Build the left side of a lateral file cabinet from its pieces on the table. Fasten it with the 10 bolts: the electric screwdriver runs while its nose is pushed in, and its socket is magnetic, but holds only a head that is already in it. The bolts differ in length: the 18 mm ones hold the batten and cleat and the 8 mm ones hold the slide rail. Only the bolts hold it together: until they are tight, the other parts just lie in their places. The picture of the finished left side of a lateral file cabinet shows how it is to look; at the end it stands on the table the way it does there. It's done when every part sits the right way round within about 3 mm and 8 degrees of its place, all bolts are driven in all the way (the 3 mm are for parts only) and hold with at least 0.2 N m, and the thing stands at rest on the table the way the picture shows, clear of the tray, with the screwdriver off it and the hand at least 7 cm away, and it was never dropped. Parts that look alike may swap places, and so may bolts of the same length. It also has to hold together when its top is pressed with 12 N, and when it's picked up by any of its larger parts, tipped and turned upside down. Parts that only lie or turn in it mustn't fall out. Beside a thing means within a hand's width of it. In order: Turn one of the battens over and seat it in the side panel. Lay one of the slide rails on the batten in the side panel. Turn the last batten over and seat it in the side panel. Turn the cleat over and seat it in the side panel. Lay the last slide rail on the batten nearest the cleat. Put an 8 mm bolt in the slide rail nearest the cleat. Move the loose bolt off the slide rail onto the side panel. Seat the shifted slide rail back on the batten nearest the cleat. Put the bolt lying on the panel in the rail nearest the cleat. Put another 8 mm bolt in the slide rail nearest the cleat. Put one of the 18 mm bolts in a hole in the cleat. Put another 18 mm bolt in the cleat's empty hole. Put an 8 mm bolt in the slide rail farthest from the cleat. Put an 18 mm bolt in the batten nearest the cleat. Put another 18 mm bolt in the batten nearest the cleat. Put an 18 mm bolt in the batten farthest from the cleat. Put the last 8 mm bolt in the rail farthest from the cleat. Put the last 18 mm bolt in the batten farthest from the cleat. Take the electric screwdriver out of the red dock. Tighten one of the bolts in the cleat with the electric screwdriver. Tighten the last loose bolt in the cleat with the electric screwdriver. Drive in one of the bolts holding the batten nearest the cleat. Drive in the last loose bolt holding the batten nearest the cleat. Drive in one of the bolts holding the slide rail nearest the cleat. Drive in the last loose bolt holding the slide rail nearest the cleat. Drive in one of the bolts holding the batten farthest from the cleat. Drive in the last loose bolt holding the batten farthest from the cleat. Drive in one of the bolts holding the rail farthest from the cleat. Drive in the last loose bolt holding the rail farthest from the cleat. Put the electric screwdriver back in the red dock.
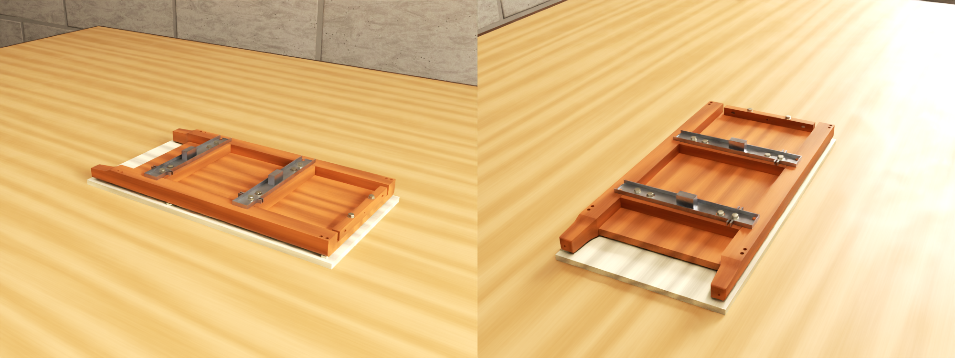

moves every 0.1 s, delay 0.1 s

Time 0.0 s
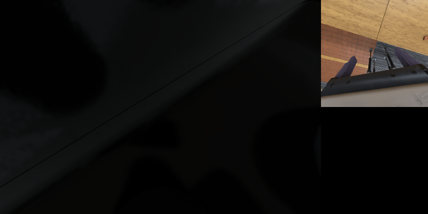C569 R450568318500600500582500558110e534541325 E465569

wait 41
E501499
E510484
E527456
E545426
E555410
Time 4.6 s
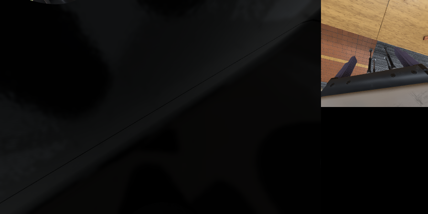C566 R452569318500600500584500555110e537542323 E468564

E551416
E535443
hold
hold
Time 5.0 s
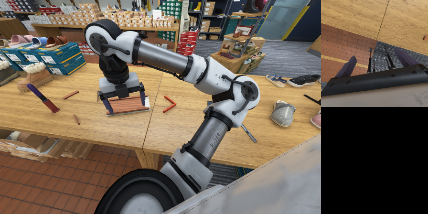C546 R470574325500600500593500537110e553547313 E479546

hold
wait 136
E497497
E487487
E475475
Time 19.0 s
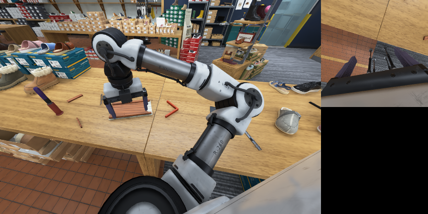C544 R470577320500600500594500535110e553550306 E480544

E473473
hold
hold
hold
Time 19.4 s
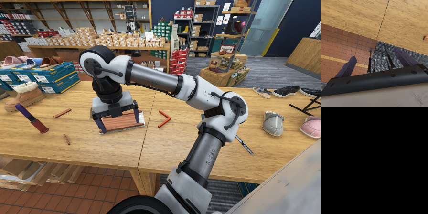C539 R464579318500600500591500542110e549552311 E475539

hold
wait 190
R500499500
R500495500
R500487500e500487500
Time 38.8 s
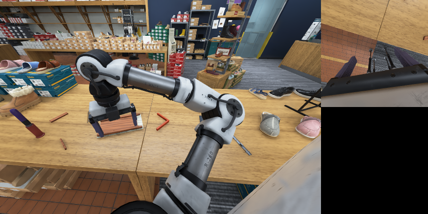C537 R463579317500600500590500544110e547552311 E474538

R500479500e501478500
R500473500e501471501
R500471500e501469501
R500469500e501468501
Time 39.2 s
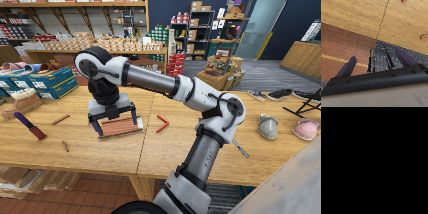C537 R462574320500600500590500543110e546549313 E474538

R500470500e501469502
R500475500e501473503
R500482500e502479504
R500490500
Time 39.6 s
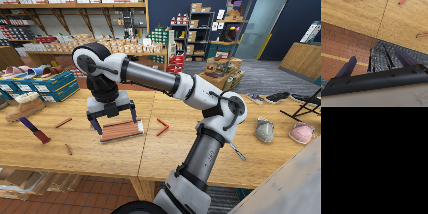C538 R462575318500600500590500544110e546550311 E474538

hold
hold
hold
hold
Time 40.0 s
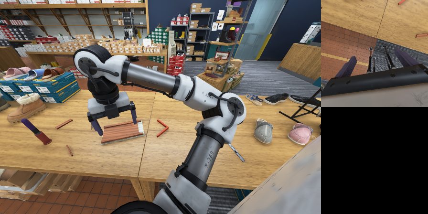C538 R461577316500600500589500545110e546551310 E474538

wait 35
B501501497
B504504489
B508508475
B512513460
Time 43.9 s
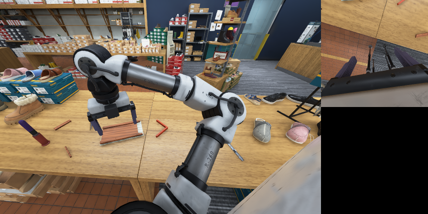C538 R462577317500600500590500544110e545551310 E474538

B517516447
B520519437
B523522430
B524523426
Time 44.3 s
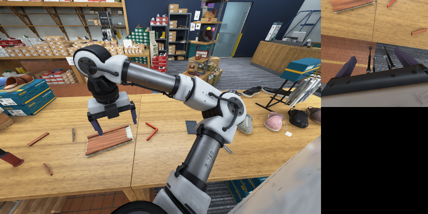C538 R463576318500600500590500543110e545550310 E474538

B525523425
B524522426
B523521431
B520519439
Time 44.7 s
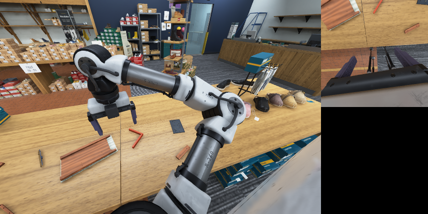C538 R463577319500600500591500542110e545550311 E474538

B516516450
B512512462
B507507476
hold
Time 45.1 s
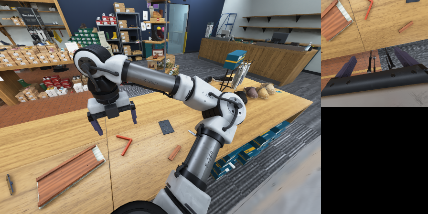C538 R461578316500600500590500543110e544551309 E474538

hold
hold
hold
hold
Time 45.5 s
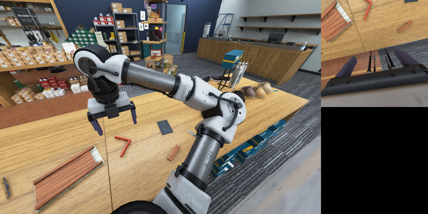C538 R460578316500600500590500544110e544551309 E474538

hold
hold
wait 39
R502502501500501500460e503497496
R505507502500503500460e509492489
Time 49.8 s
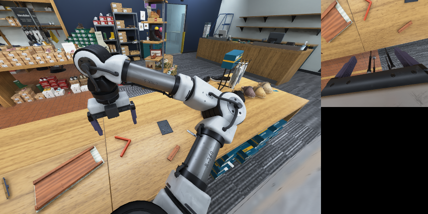C538 R460578315500600500590500544110e544551309 E474538

R511515505500506500460e515494484
R517524508500509500460
R523533511500512500460
R527538513500514500471e526521483
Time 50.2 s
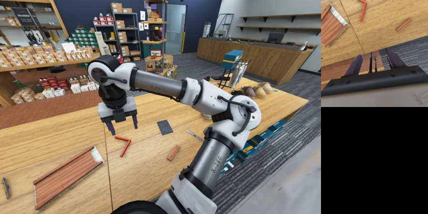C538 R467590323500600500594500535066e552556309 E474538

R529541513500514500500
R530542512500515500500
R529543513500515500500
R529542513500515500500
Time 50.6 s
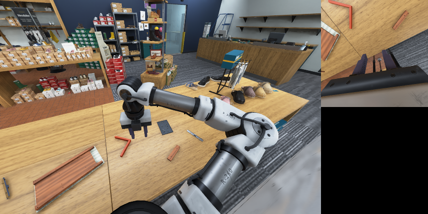C538 R477602323500600500599500515044e560560297 E474538

R529542513501515500500
R530542513501515500500
R531542514500515500500
R531542515500516500500
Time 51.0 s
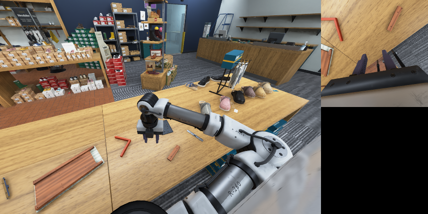C538 R489620329500600500600500493044e568571288 E474538

R530542515500516500500
R529542513501515500500
R530541512501515499500
R530541511501515499500
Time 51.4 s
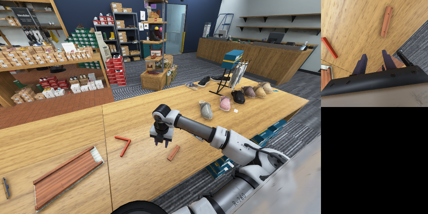C538 R500635334500600500597500474044e573580280 E474538

R530541512500515500500
R530541513500515500500
R529539513500515500500
R526535512501513500500
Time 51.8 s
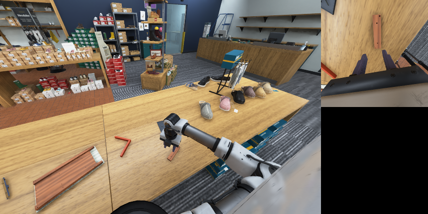C538 R514654339500600500587500451044e575588274 E474538

R522529510501510500500
R515520507500507499500
R508512504500504499500
R503505502
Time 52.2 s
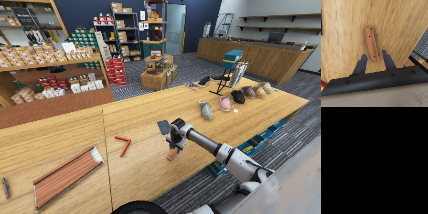C538 R522665343500600500580500440044e576593271 E474538

hold
hold
hold
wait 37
R500500501497501503500
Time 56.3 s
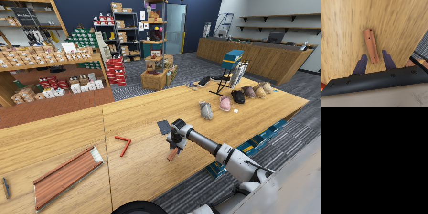C538 R522666343501600500580500440044e576594272 E474538

R500501501493501506500
R499502501487500510500
R498503501482499513500
R498503502478500516500
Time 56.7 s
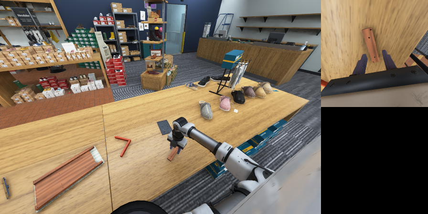C538 R522666343493599491580500440044e575595274 E474538

R499503502477500518500
R499504502477500519500
R499505501478500517500
R499507500481500514500
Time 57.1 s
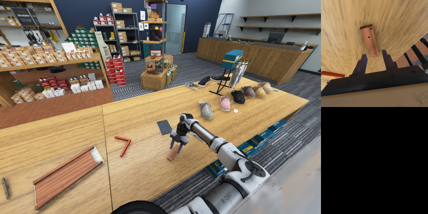C538 R522668344470587461580500440044e569601283 E474538

R499508500486500510500e486505520
R500508500493500505500
R500506501497500501500
R500504500
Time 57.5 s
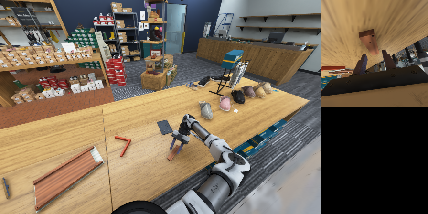C538 R521670344457571444580500440044e563604292 E474538

R500501500500500500500
hold
R500500500
hold
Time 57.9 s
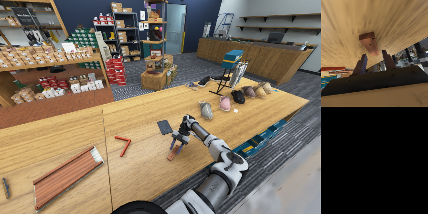C538 R521671344457571444580500440044e563605292 E474538

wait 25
R500501500
R500503500
R500506500
R500508501
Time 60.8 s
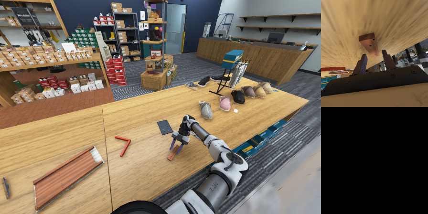C538 R521672344457571444580500440044e563605292 E474538

R500508501
R500506500
hold
R500501500
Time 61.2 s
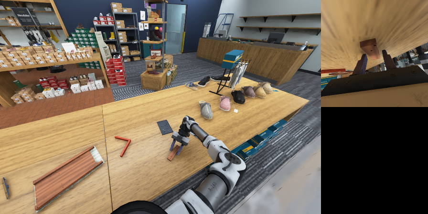C538 R521675344457571444580500440044e562607292 E474538

R500501500500500500460
R500501500500500500460
R500500500500500500460
R500500500500500500461
hold
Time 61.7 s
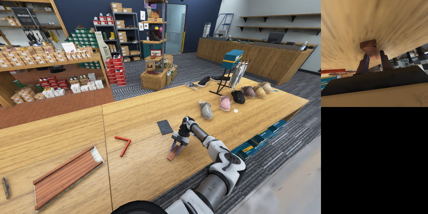C538 R521675344457571444580500440032e562607293 E474538

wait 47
R500499500
R500497500500500499500
R500494500501501497500
R500491500503502492500
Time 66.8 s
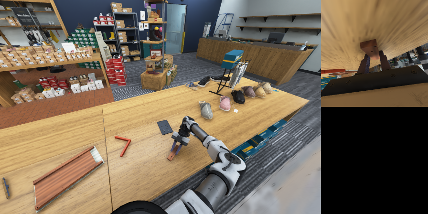C538 R521675344458571444580500440028e562607292 E474538

R499488500504503485500
R499485500506506478500
R499485500509507474500
R500485500511508472500
